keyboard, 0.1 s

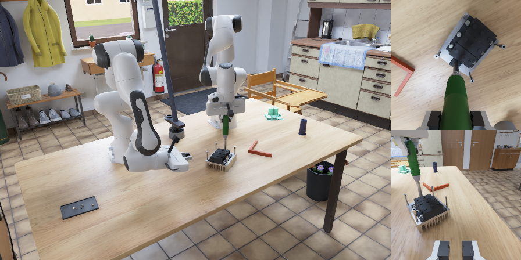R -56 687 1226, 91 14 40, 40 0 -92, 13. L 135 613 1465, 0 100 -3, -99 0 -16, 30. Camera 845, -1 41 91, 100 3 0

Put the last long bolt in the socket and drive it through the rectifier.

L> f1 s1 x30
